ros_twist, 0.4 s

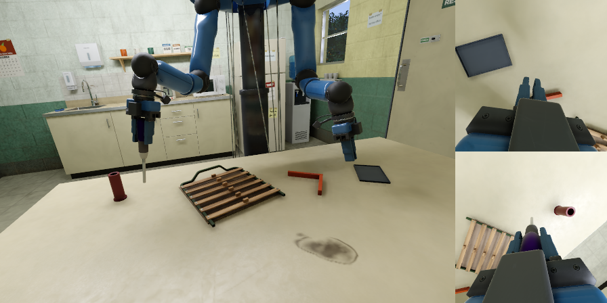R 564 -427 241, 13 -19 -97, -37 -92 13, 37. L 523 261 113, 19 18 -96, 70 -71 0, 11. Base. Camera 1224 -130 412, -94 -4 -33, -2 100 -8

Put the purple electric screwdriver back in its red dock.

right_twist: {linear: {x: -0.059, y: -0.200, z: 0.045}, angular: {x: 0.22, y: 0.04, z: -0.40}}
right_gripper: {position: 0.027}
left_twist: {linear: {x: 0.000, y: 0.000, z: 0.000}, angular: {x: 0.00, y: 0.00, z: 0.00}}
left_gripper: {position: 0.011}
cmd_vel: {linear: {x: 0.000, y: 0.000}, angular: {z: 0.000}}
